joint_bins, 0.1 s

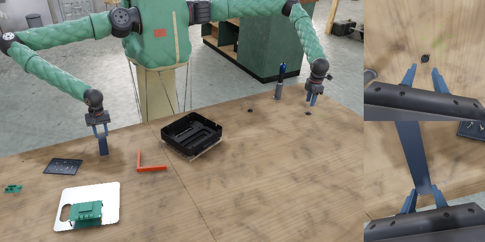R joints 42 89 -68 129 -108 71 49, 481 -489 55, 0 0 -100, -9 -100 0, 38. L joints 100 74 -121 97 -90 68 94, 700 614 80, 0 0 -100, 95 -32 0, 40. Torso joints 673. Camera 1693 -548 913, -76 31 -57, 39 92 -2

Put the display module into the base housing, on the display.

131 131 132 131 134 133 127 66 128 128 128 128 128 128 128 92 128
